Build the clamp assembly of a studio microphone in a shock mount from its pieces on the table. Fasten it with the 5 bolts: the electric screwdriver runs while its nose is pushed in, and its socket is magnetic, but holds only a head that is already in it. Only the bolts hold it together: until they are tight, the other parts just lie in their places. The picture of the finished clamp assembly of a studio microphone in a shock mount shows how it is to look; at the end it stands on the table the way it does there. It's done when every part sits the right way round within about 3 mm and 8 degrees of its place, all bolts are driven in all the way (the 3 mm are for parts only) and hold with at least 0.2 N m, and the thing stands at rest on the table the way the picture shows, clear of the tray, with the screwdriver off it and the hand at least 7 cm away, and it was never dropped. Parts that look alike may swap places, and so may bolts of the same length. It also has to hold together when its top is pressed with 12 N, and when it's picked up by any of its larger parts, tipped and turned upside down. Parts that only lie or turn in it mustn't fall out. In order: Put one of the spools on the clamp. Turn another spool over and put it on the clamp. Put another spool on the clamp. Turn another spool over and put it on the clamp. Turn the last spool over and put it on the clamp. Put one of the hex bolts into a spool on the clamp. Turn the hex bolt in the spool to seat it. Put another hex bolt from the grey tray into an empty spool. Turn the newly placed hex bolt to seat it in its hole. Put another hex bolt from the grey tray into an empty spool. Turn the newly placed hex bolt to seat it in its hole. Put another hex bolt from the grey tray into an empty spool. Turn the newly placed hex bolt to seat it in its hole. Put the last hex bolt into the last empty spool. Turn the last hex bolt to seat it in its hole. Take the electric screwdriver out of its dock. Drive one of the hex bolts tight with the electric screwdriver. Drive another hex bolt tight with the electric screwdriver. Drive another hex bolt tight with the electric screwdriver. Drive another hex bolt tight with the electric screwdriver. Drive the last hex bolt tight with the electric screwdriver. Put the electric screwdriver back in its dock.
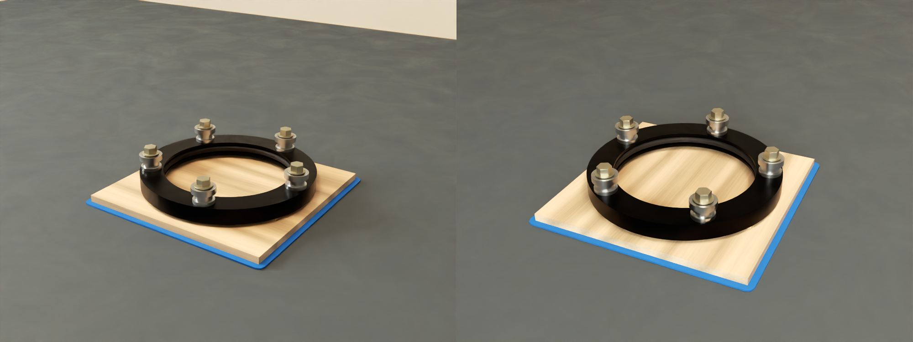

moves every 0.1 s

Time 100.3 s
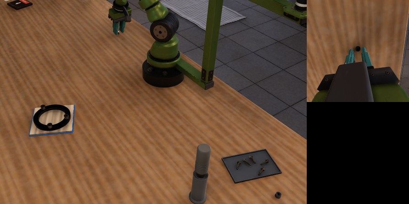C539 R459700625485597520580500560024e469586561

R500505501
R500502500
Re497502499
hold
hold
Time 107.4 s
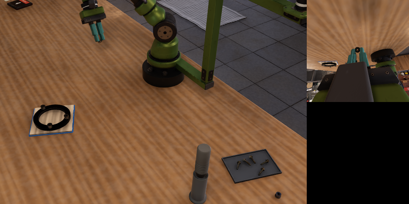C539 R445683575527585455587500550014e458591543

R484506445477503489500
R484509447478504489500
R486512449478504489500
R487515454480503491500
R487517460483503493500
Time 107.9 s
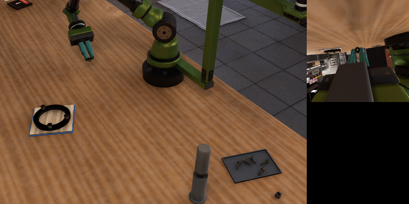C539 R437689546539552424589500545014e448603546

R489518467486503494500
R492518475489502495500
R495515484493501497500
R497512492497501499500
R499509497
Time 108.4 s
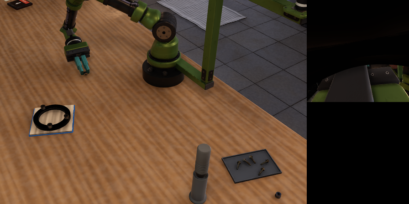C539 R433697536540538416590500543014e442614548

R500506499
R500504499
R500503499500500500515e498503496
R500502499500500500513
hold
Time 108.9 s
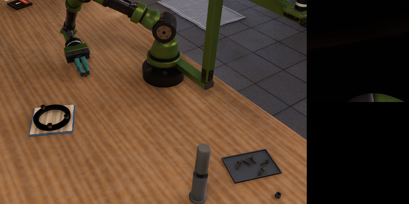C539 R433698536539537416591500542014e441616547

R501502499
hold
hold
hold
R500500500502500501500
R500499500505500503500
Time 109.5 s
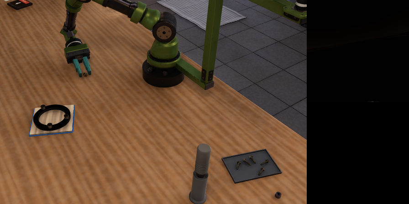C539 R433699536539538416591500542027e441615546

R500499500509500505500
R500500499514500506500
R500500499519500508500
R500500499523500511500
R500500499525500512500e523476449
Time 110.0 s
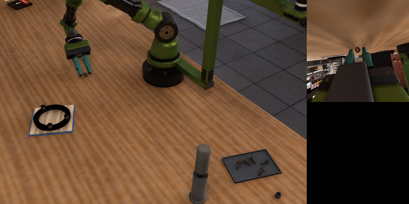C539 R433699535533561428591500542027e447605530

R501501499526500512500
R501502499526500511500
R501502499525500511500
R501502499525499512500
R501502499526499512500e540498450
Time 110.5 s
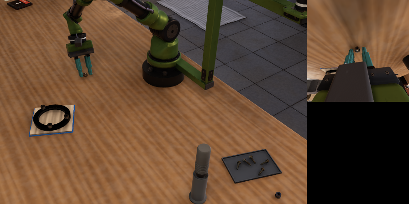C539 R434699535516592465591500542027e464597504

R501502499525500511500
R500503499524500510500
R500503499521500509500
R500503499516499508500
R500503499510499505500
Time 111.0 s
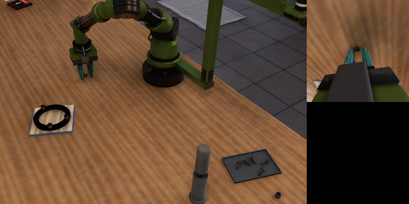C539 R434701534495599509591500542027e483603482

R500502499505500502500e508511488
R500501500
R500501500
R500501500500500500500
hold
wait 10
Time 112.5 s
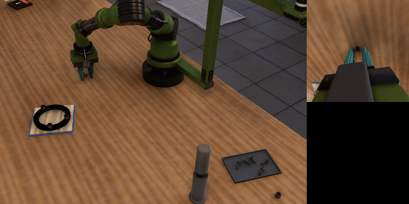C539 R434702534493599514591500542027e486606478

R499501502
R499501502500501500500
R499501502
R499501502
hold
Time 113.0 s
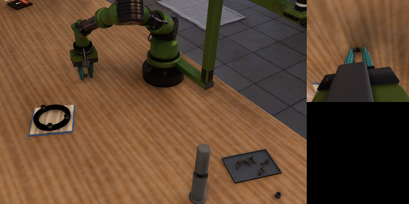C539 R434702535494599514591500541027e485606479

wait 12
R500501500500500500482
hold
hold
hold
hold
hold
R500499500
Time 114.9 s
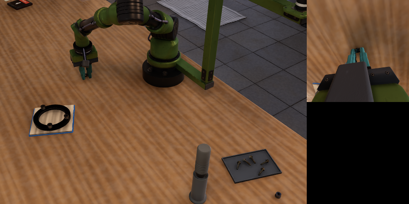C539 R434702535494599514591500541015e485605479

R500495499500500500504
R499488496498500499500
R499480491494500497500
R497473485489500495500
R494468478484500493500
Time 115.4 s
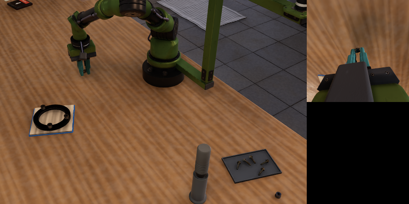C539 R433693531498600505591500541015e487599483

R492469471480500491500
R492476466477500489500
R491483463475500489500e476489529
R490489462474500489500
R491495461474499489500
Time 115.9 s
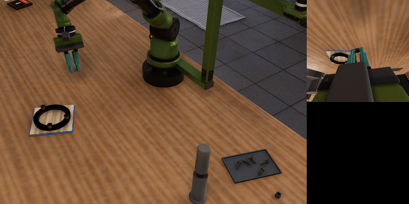C539 R429682513516592464591500542015e477590499

R491499460474499488500
R491503460474500488500
R492506461474501489500
R493510463475501489500
R494513467477500490500
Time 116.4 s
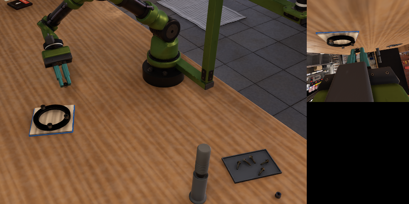C539 R424683492534560428591500542015e459599508

R495515472480500491500
R496516478485500494500e478528503
R497514485491501496500
R499510492496501498500
R499507497
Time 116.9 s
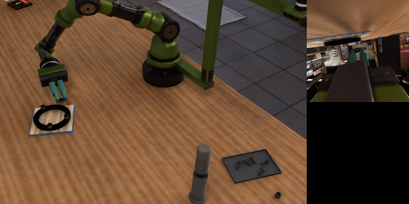C539 R422690482539538416591500542015e449611510

hold
R500501500500500500500
hold
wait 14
R500501499
R500502498
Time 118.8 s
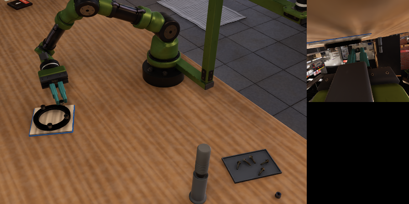C539 R422691481539538416591500542015e449612510

R500504499
R499506500
R499506500
R500505500
hold
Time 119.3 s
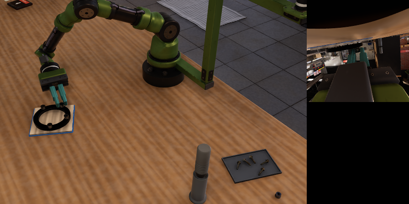C539 R422693481539538416591500542015e448614509

R500501499500500500514
R500500499500500500510
hold
hold
hold
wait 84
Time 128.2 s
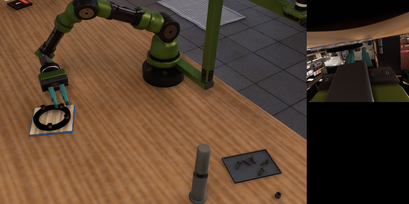C539 R422693481539538416591500542025e448614509

R501497499500499500500
R502493498500498500500
R509488494502494501500
R518485489504490502505
R528485483506484504500
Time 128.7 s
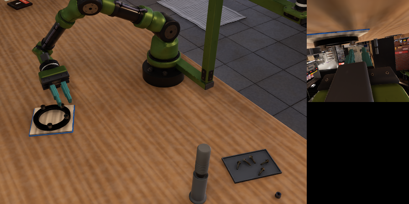C539 R427688478547542422585500552025e451609507

R537487479508478506504
R543489476509474507500
R545491475508473508500e535483475
R545493475507474509500
R544495476506474509500
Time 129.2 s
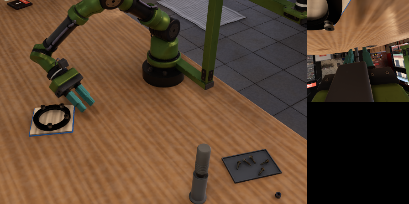C539 R451683465568560458552501585029e469599495

R543496477505475509503
R543497478504475510504
R543496479503476510500
R542495480502477510505
R540497480501477510500e535493491
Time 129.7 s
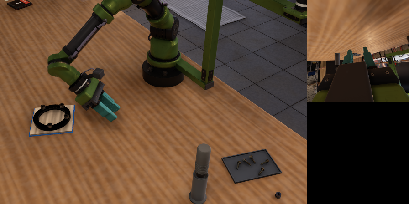C539 R472681454567573490514501599034e488592489

R539499478501477510500
R540499477500477510500
R541498478499477510500
R541499480498477510500
R542500480497476509505e519497501
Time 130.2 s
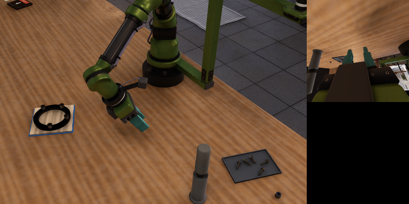C539 R496681442548586517466500594034e505591486

R543500480496476509500e511496503
R543499479494476509503e508497503
R544499478493476509500e508500500
R545500477493475508500e507504496
R544501476492474508500e507507492
